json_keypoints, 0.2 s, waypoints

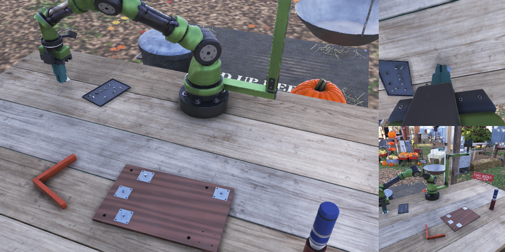R 88 -509 808, 0 -1 -100, -2 -100 1, 4. Camera 966 331 1502, -72 -29 -64, -36 93 -1
{"arm": {"points": [87.6, -508.0, 927.9, 88.3, -497.0, 807.8, 87.8, -520.8, 808.0]}}

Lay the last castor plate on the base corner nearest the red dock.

{"arm": {"points": [104.7, -480.0, 946.9, 105.4, -470.0, 826.9, 104.1, -490.0, 826.9]}}
